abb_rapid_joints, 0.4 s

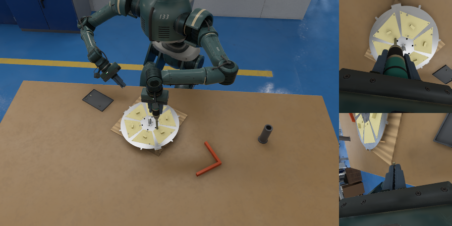R joints 35 50 -56 118 -90 58 19, 352 -58 71, -5 75 -66, 46 -57 -68, 2. L joints 92 52 -86 101 -88 95 74, 465 249 190, 0 0 -100, 42 -91 0, 36. Torso joints 346. Base. Camera 1065 728 1173, -50 -34 -80, -56 83 0
T_ROB_R: MoveAbsJ [35.4,49.7,-55.6,117.9,-90.3,57.7,18.7], vmax, fine, tool0;
T_ROB_R: g_MoveTo 1.9;
T_ROB_L: MoveAbsJ [92.3,52.3,-86.4,101.5,-87.6,95.1,74.4], vmax, fine, tool0;
T_ROB_L: g_MoveTo 35.7;
Set_torso [345.8];
Set_base [0.0,0.0,0.0];

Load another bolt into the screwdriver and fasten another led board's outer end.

T_ROB_R: MoveAbsJ [28.8,45.2,-49.7,109.5,-76.2,54.0,-31.7], vmax, fine, tool0;
T_ROB_R: g_MoveTo 0.0;
T_ROB_L: MoveAbsJ [92.0,52.4,-86.6,101.6,-87.8,94.7,74.2], vmax, fine, tool0;
T_ROB_L: g_MoveTo 22.4;
Set_base [0.0,0.1,0.0];
